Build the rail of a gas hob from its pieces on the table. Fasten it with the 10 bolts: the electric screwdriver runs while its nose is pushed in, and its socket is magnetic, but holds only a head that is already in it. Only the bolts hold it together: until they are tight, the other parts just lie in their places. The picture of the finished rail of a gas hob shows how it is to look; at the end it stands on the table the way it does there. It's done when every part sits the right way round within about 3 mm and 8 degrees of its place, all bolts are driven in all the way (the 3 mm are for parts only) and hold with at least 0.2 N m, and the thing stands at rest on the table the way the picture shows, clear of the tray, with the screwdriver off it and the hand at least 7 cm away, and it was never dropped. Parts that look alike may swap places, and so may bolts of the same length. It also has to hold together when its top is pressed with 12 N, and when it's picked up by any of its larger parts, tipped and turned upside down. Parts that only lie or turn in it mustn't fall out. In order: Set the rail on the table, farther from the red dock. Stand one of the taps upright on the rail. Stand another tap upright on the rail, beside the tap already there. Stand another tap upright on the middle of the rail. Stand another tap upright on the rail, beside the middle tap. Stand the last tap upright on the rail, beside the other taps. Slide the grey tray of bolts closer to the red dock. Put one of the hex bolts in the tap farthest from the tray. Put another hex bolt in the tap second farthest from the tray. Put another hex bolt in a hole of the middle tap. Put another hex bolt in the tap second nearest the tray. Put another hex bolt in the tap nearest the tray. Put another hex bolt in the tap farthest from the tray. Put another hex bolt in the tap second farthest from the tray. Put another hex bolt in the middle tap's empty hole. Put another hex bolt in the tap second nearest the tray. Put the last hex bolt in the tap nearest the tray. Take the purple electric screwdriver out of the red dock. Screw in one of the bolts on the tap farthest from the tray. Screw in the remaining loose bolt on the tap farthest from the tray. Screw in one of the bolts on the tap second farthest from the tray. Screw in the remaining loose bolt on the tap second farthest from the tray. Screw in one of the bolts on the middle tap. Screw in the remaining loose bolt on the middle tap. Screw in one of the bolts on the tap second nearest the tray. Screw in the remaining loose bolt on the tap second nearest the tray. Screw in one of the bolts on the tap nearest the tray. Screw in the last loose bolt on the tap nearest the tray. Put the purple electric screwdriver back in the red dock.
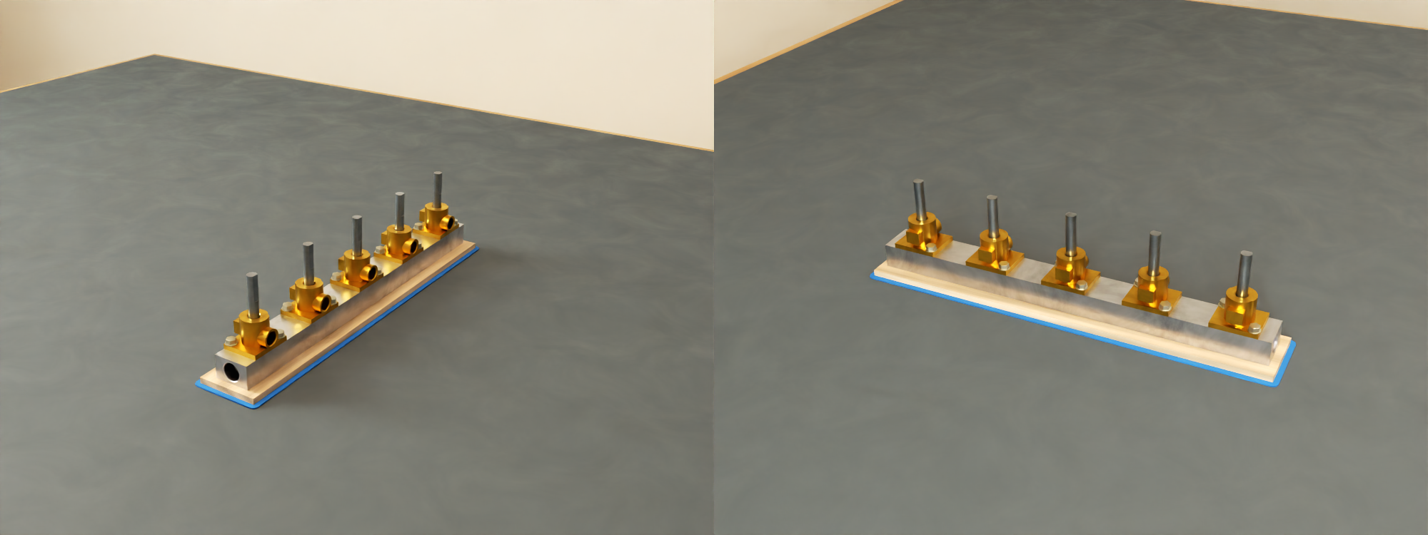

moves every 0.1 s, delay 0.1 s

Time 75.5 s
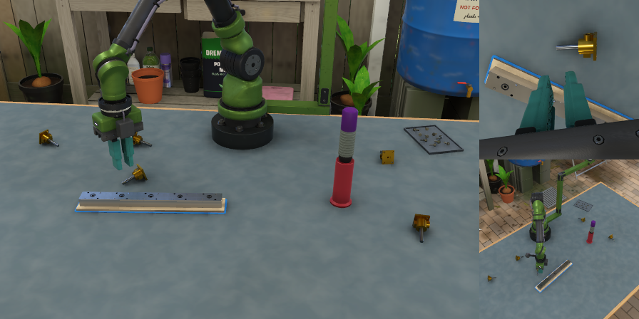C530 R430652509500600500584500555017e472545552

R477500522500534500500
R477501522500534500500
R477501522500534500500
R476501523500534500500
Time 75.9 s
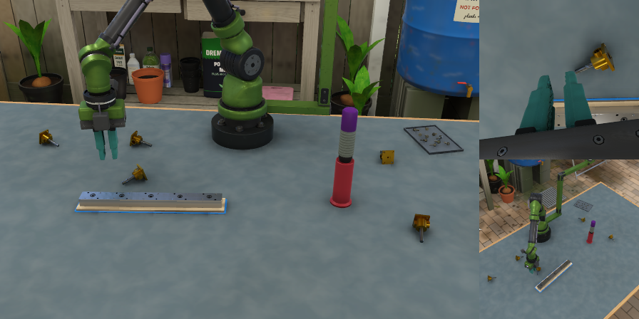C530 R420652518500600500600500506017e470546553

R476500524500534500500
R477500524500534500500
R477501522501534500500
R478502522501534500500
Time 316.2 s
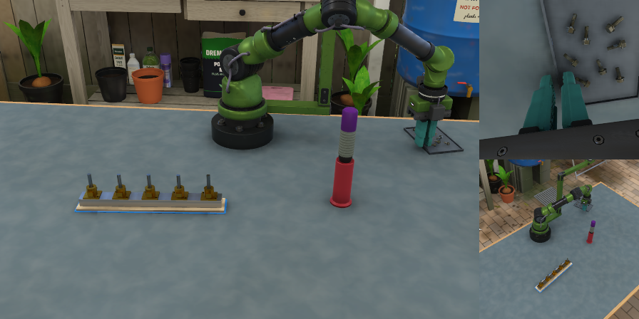C530 R617667557500600500598500518012e551572537

hold
hold
R500500500500500500488
hold
hold
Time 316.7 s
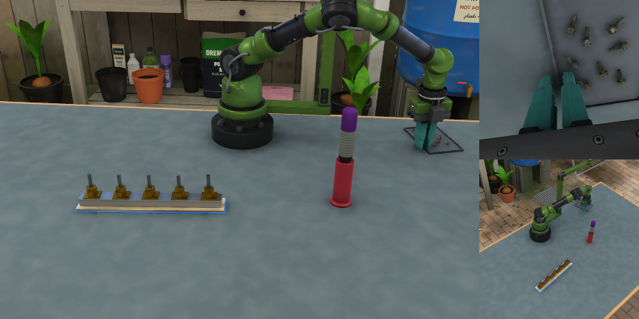C530 R617667557500600500598500518012e551573537

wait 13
R500500499
R499502497500501500500
R498502493500503500500
R496503489500505500500
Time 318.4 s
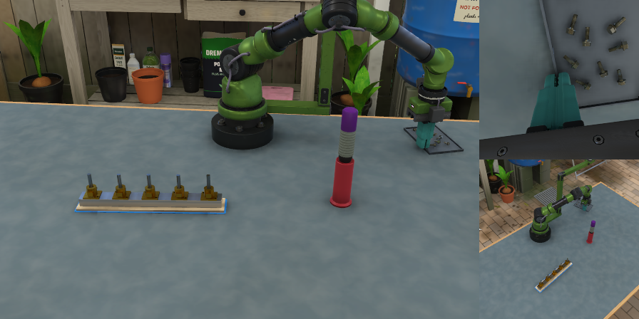C530 R617668557500600500598500518003e551572537

R495504484500507500500e494502491
R493503479499508501500
R492503479499508501500
R492502479499509501500
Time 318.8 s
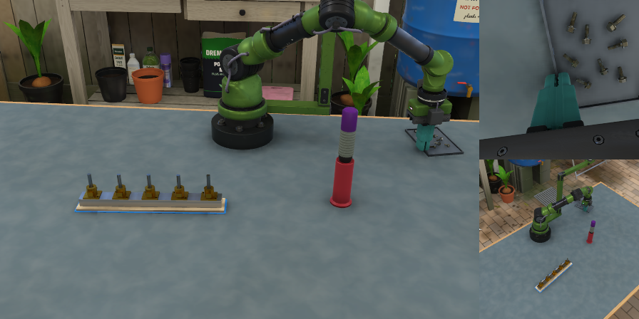C530 R616668553501600501599499513002e549572534

R491502478497509501500
R492502480498509501500
R492502480498509501500
R493502479498509501500
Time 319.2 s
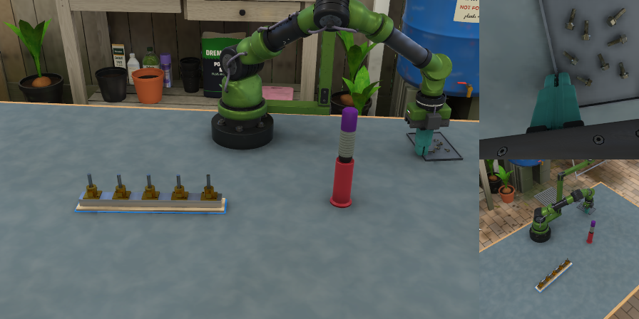C530 R613668547501600501600499504003e547571532

R492502477498510501500
R491502478499509501500
R491502479499509500500
R491502478498509501500
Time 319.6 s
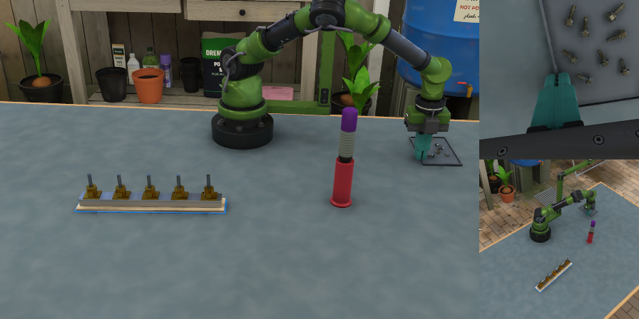C530 R611668541501600502600499495003e544571530

R491502479499509501500
R490502480499509501500e492500493
R490502481499509500500
R490502482499509500500
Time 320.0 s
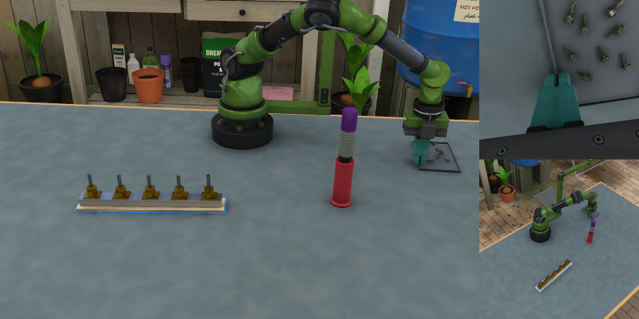C530 R608668535501600501599500485003e541570528

R489502481499509501500
R489502480499508501500
R489502481499508501500
R490502482499509501500
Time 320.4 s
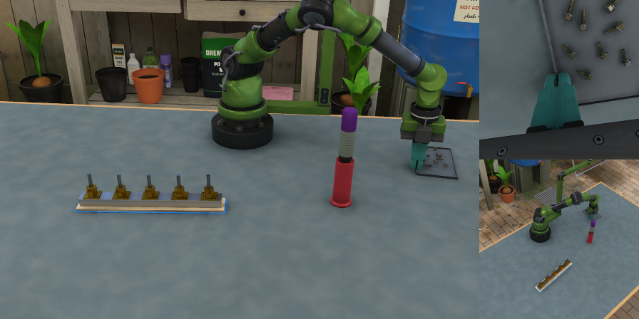C530 R604668529501600501597500476003e538569526

R489502481499510501500
R489502481499509501500
R489502482500508500500
R489502482499510501500
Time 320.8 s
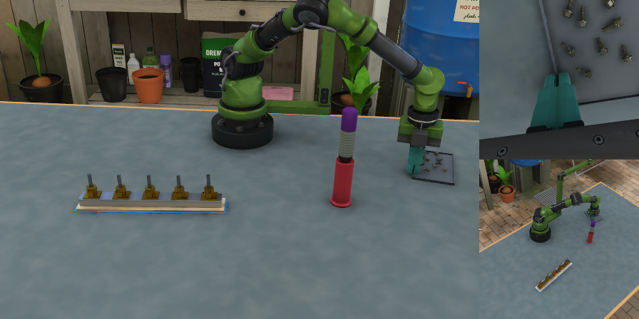C530 R601668524501600501595500468003e536568525

R489502482498510501500
R488502483499510501500
R487502483499509501500
R488502486499508501500e492499495
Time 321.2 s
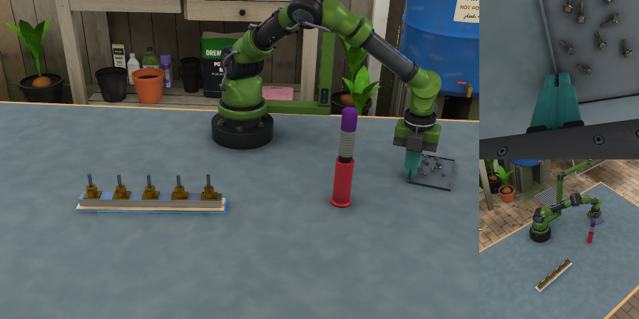C530 R598668520501600501591500459003e533567524

R491502489499507501500
R493501490499506501500
hold
hold
